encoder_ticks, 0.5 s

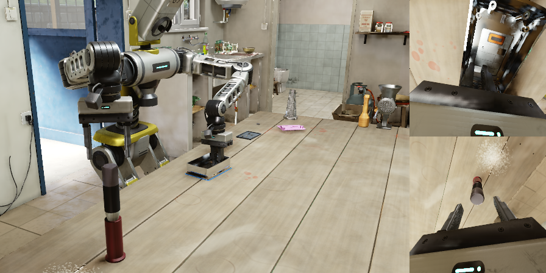R joints 109 70 -95 41 -96 104 21, 396 -653 264, 0 -1 -100, -78 -62 0, 70. L joints 84 10 -109 99 -103 72 -5, 366 -20 27, 7 -1 -100, -99 14 -7, 17. Torso joints 375. Base. Camera 967 -1302 553, -44 85 -29, 89 46 1
3291,2841,970,2511,954,3226,2289,70,2999,2163,811,3179,871,2863,1991,17,375,0,0,2048

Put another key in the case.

3290,2839,970,2508,954,3226,2287,70,2995,2163,811,3175,874,2860,1986,32,375,0,0,2048
